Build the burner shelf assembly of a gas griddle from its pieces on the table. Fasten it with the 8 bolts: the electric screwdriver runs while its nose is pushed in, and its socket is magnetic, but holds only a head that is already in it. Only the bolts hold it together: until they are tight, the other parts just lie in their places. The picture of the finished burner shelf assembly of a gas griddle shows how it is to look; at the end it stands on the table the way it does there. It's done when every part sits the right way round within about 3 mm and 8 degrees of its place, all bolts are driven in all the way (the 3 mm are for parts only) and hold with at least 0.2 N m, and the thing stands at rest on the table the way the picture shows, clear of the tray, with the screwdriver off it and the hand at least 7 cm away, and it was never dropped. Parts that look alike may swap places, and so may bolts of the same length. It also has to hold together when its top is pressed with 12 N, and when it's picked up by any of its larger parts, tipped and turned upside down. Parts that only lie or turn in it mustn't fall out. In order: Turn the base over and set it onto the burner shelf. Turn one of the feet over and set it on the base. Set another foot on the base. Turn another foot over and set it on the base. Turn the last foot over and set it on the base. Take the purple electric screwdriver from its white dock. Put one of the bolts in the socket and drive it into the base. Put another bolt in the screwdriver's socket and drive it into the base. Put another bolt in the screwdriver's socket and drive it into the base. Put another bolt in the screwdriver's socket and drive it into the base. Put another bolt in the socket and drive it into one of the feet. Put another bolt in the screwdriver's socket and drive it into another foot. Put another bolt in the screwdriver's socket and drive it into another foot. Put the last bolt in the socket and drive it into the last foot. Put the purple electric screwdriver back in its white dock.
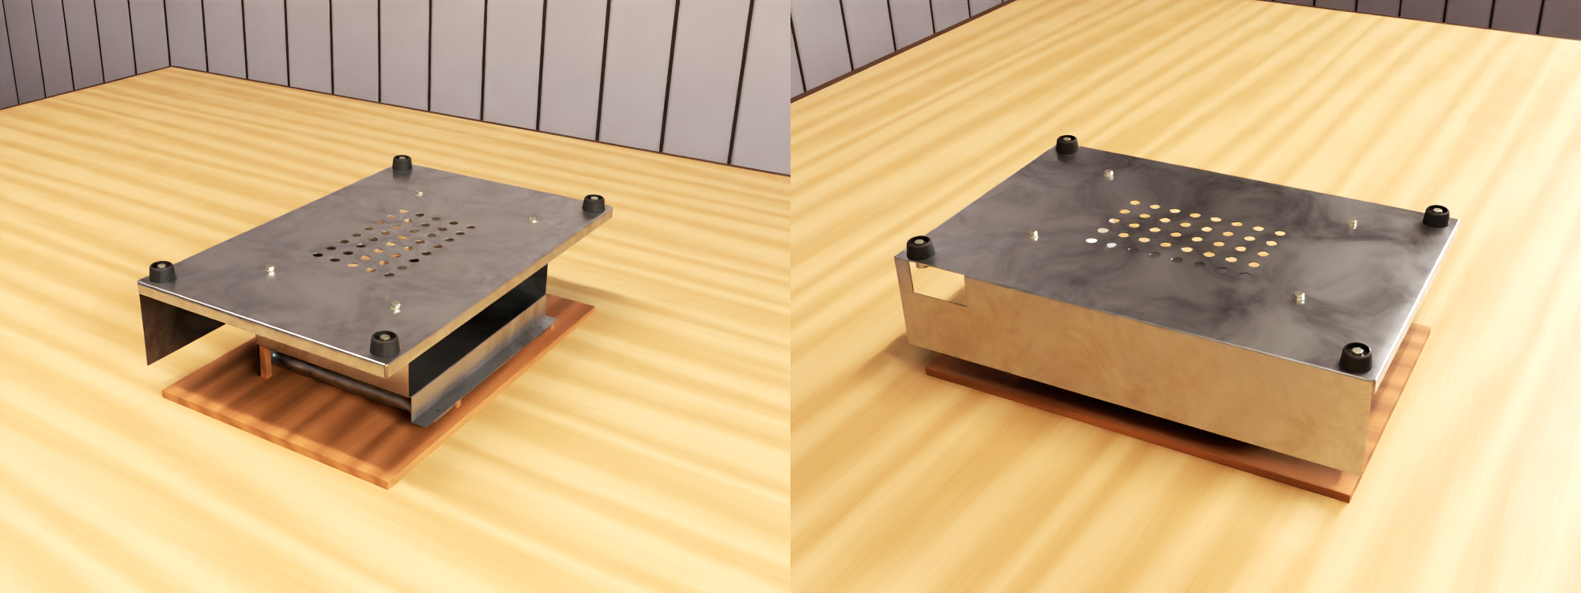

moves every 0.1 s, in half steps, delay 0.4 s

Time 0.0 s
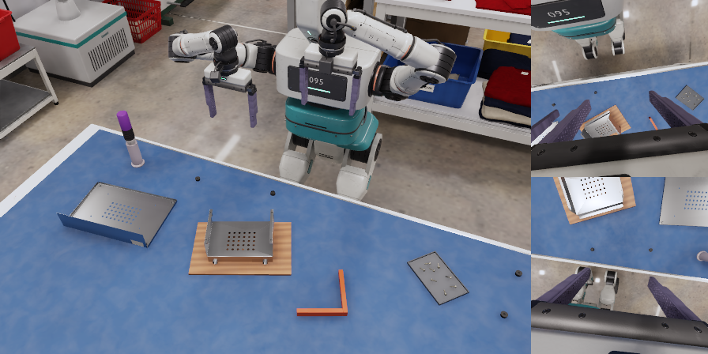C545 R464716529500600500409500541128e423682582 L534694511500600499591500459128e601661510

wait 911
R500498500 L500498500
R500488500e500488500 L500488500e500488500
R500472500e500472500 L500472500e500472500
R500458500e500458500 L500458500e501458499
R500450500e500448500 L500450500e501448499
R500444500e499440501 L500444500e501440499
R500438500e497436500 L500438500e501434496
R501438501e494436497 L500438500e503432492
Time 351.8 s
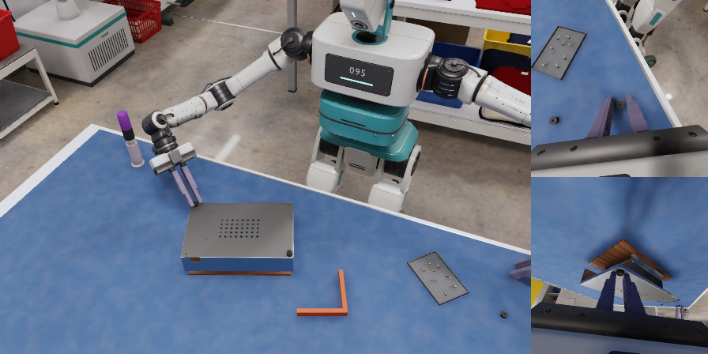C545 R436755478542570442581500558016e450725577 L660778431462587532564499577028e679690478

R500498500 L500498500500500500495
R500488500 L500486500
R504478499500500500504 L497474503501500501500
R524470499499496501500 L483464508506496503500
R545468497497492500500 L462460513513490501500
R569476499497490497497 L436464515520484503500
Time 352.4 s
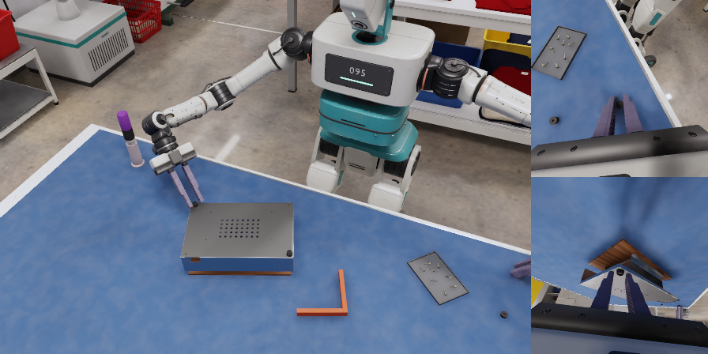C545 R436755478542570442581500558026e450725577 L660778431462587532564499577016e679690478

R588486500496488496500 L416472518527480504500
R598488496496486496500 L405478524530476504500
R602488492496484496507e518526496 L404478528530476504500e490496490
R603490491496484496500 L405478529528476506500
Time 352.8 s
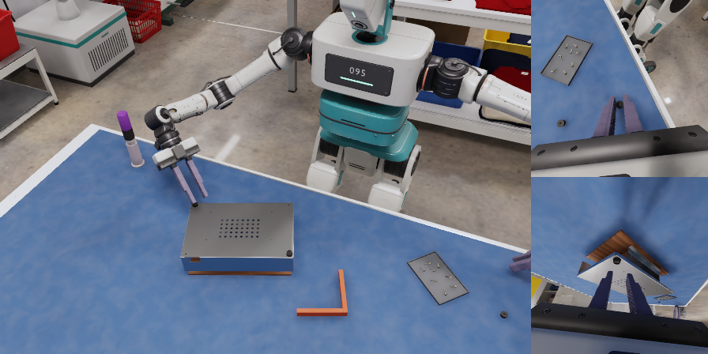C545 R441749478543570443580501561030e449725578 L656771432460585534561496579016e681689480

R602490492496486496500 L404476528528474506500
R598492496496486496500 L405478529530474504500
R593492501494484497500 L407476528528476506500
R591492501494484497500 L405478526530476507500
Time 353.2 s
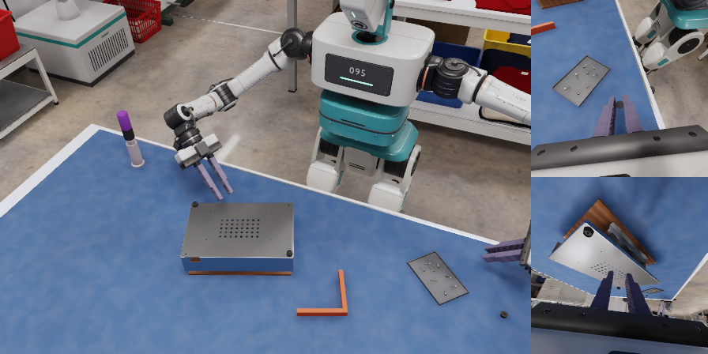C545 R462746477550567445573501568027e452729579 L636765437452576544547480586016e679689477

R589494496496486496500e521522479 L402480526531476506500
R582496492496488496500 L401478525530474504500e490500490
R571498489497492497500 L401478525528474506500
R551496486499496499500 L405480524528474506500
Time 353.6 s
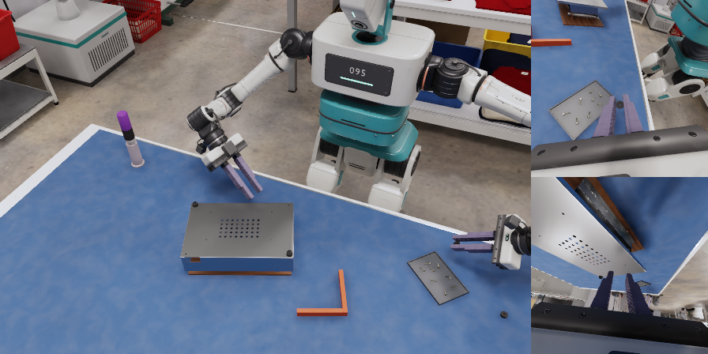C545 R484744476557564449565502576027e455734578 L615760443440564549531462587016e678689476

R533496485 L408482524530476504500
R514496489 L407480519527476504500
L407478516527474504500
L407476519530474504500e485502487
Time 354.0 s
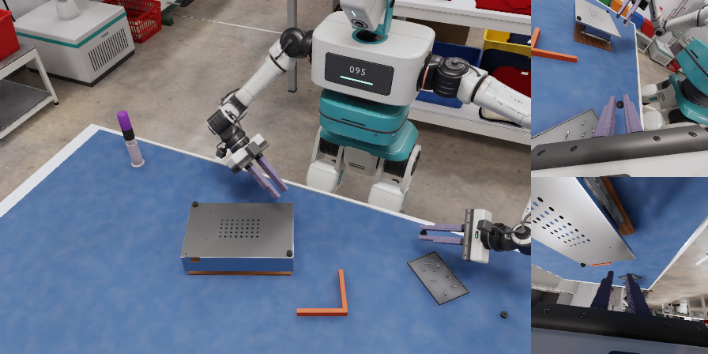C545 R502743475563561452559503581027e460737573 L593755449429550550517443581016e675690474

R500500500e501506496 L405478521528474506500
L405482521527474504500e482510484
L408482518530476504500
L407482516528476506500
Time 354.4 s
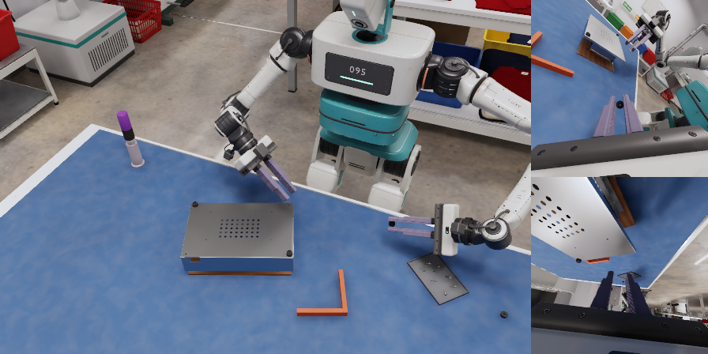C545 R506742473563561453558503581027e461737570 L572751454419537545505427568016e673692472

L405486518527474504500
L404486519528474503500
L402486518528474503500
L407482516527474504500
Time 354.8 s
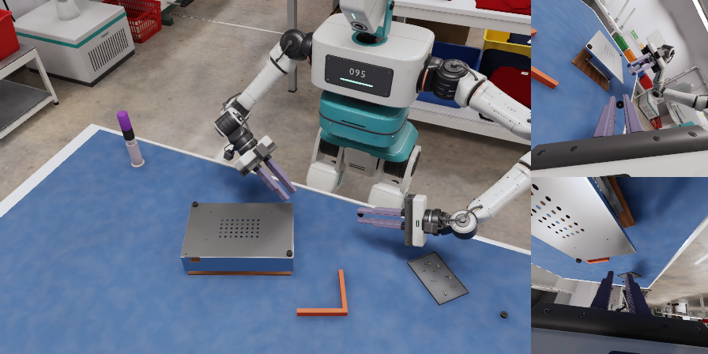C545 R506742473564561453558503581027e461739570 L551746458410525536497413550016e668694468

L416480515525476506500
L433484512521480504500
L452490508516484502500
L475496503
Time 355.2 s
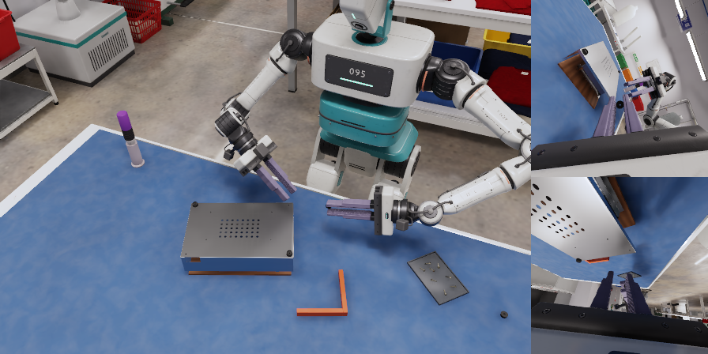C545 R506742473564561453558503581027e461739570 L529743463404515523492404528016e660701464

hold
hold
L500500500
hold
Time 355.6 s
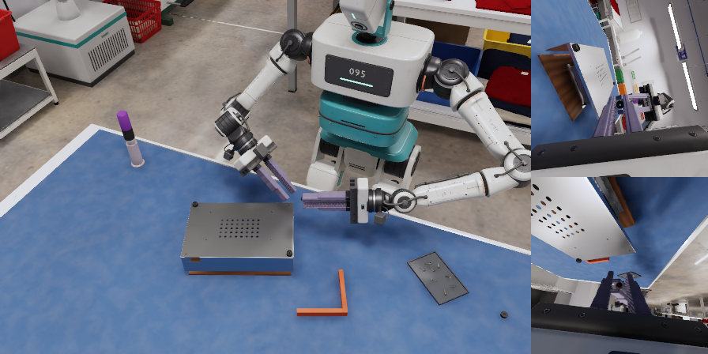C545 R506742473564561453558503581027e461739570 L514739466401510511491401510016e653713464

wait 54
R504500496
R509502492
R514500489
R518498487
R518498487
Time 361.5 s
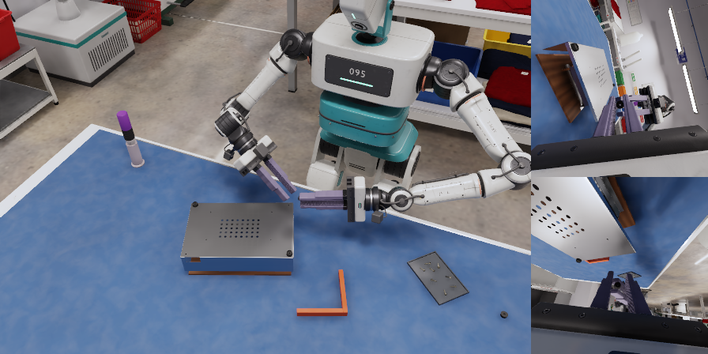C545 R506742473564561453558503581027e461739570 L513739466401509510492401510016e652714464

R516498487
R511498489
R509498494
R506500497
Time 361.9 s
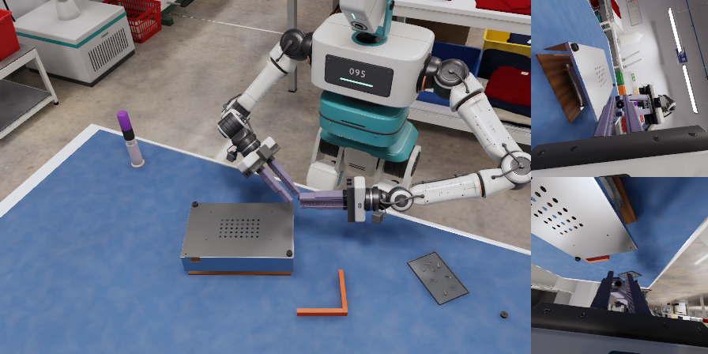C545 R509742471564561453558503581027e462739567 L513739466401509510492401510016e652714464

hold
hold
R500500500500500500486
hold
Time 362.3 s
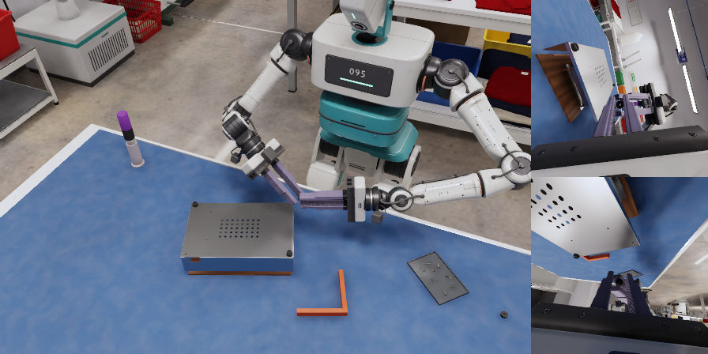C545 R512742469564561453558503581027e463739565 L513739466401509510492401510016e652714464

hold
hold
hold
hold
R499500501500500500496
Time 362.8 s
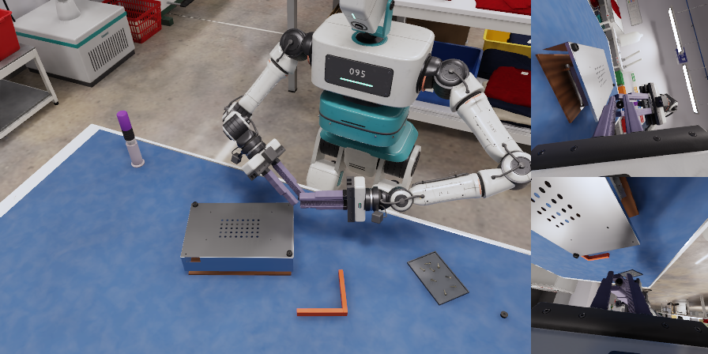C545 R513742468564561453558503581026e463739564 L513739466401509510492401510016e652714464

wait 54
L500500500500498500515
L500500500500498500511
R500500500
hold
R497500500 L504498499
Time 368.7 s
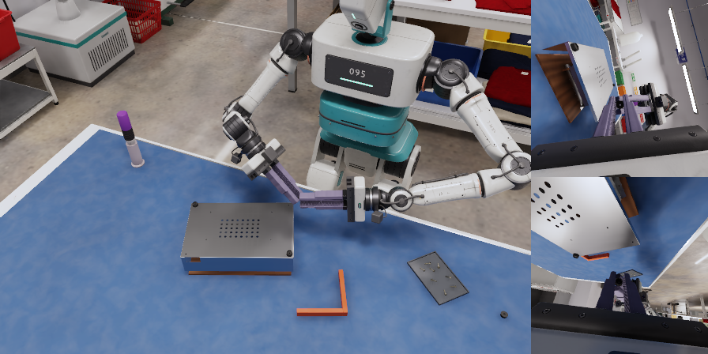C545 R512742469564561453558502581016e463739565 L513739466401509510492401510016e652714464

R487502507500498503500 L511498492501500501500
R474506511500496506500 L523498483503498503500
R458506508500488520500 L536500465508486506500
R445506501500480534500 L546502452514474511500e545544551
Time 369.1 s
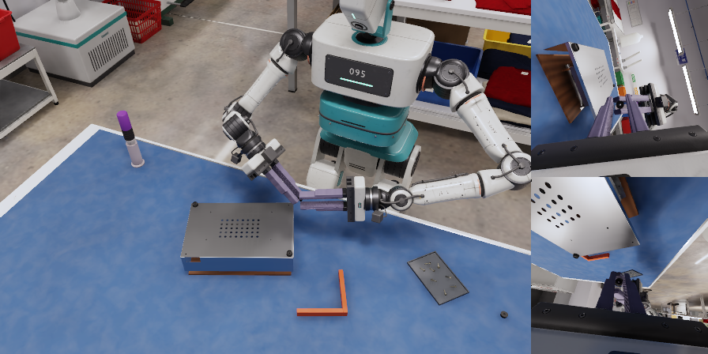C545 R512742469564561453558502581016e463739565 L513739466401509509491401510027e652715464

R445506490500478540500 L548508449518468516500
R448508481498476541500 L544512451521466516500e535574578
R448508478498474541500 L546514449523464517500e526576586
R442502476498472547500 L554514441528460520500
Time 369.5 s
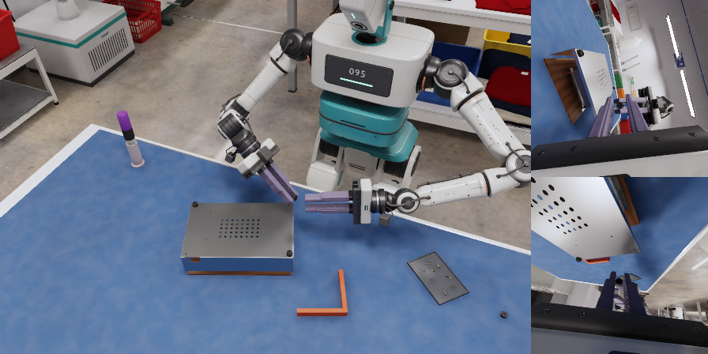C545 R507743470561565455554507584016e461736565 L517738461400507505493400506027e657715467

R435500471497468551500 L568518432534454523500
R428500467495464555500 L581520431539454523500e502580633
R425502464494462557500 L589522437542458523500
R420502459493458558500 L591520444542462520500
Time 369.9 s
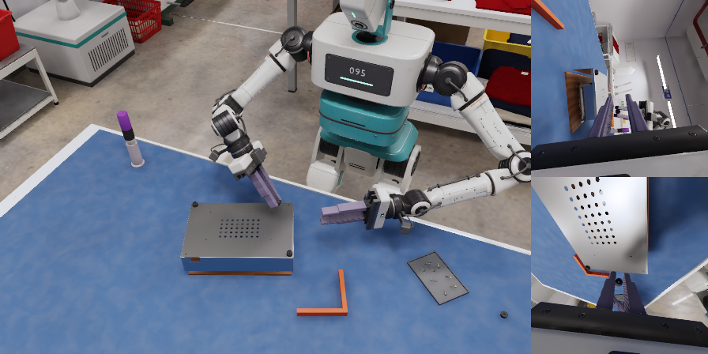C545 R495744467546581465532521592016e457726556 L528740450402496480506401490027e665730483

R411502453493456558500 L591518447542466514500
R408502453490456558500 L592518451542472512500
R408502453488456557500 L594522458542478509500
R408504450486456554500e493494507 L594522464544482504500
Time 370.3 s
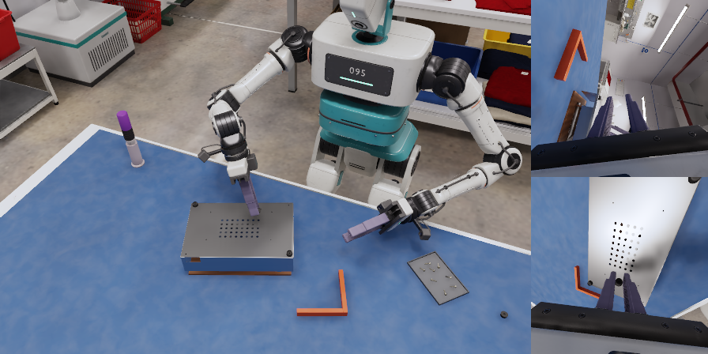C545 R479745459519594471495531595017e456714546 L545745436415492448528410468027e667745509

R410508449486456551500 L594520467544484502500e469512525
R411512450484456549500 L596520467542484497500
R415512451483456548500 L598520465542484495500
R430516460483462540500 L601518465541482493500
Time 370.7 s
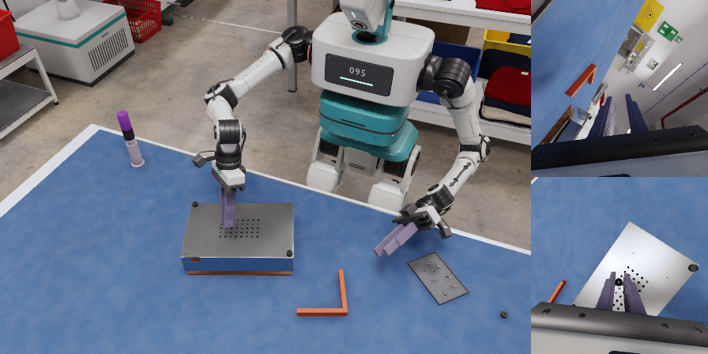C545 R459745449488593465451525584017e455706543 L566749425428505431544426449027e656754534

R448520470486470528500 L601518465544480493500e523490449
R470522481490484516500 L602520464545476492500
R492522491494494506500 L605524461547470493500
R500514497 L603526457548464495500
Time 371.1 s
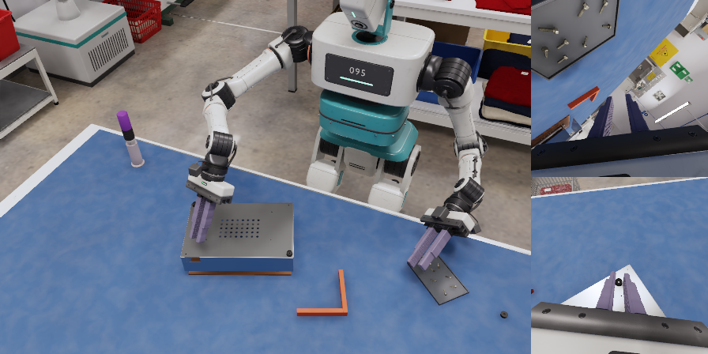C545 R440747438469580448420508560016e453706547 L588754418436529429550446433027e655755534

R500508500 L598524454547460496500
R500508500 L594522452547456499500
L592520454547454502500e502464411
R503502500 L578520462540458500500
